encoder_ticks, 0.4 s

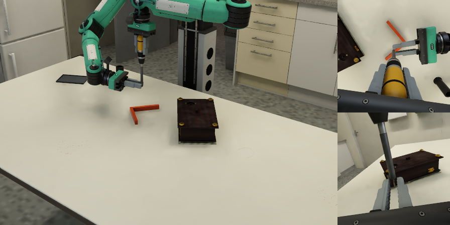R joints 49 11 -73 63 -39 60 -101, 547 151 138, -34 93 -9, 94 34 -1, 14. L joints 82 41 -81 111 84 -95 69, 543 163 291, 3 -1 -100, 0 -100 1, 30. Torso joints 710. Base. Camera 1821 1258 860, -71 -53 -45, -60 80 1
2600,2174,1215,2759,1609,2729,896,14,2977,2518,1128,3310,3003,968,2831,30,710,0,0,2048

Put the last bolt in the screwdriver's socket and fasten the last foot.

2607,2214,1218,2787,1606,2741,907,14,2993,2532,1142,3306,3023,950,2813,20,710,0,0,2048
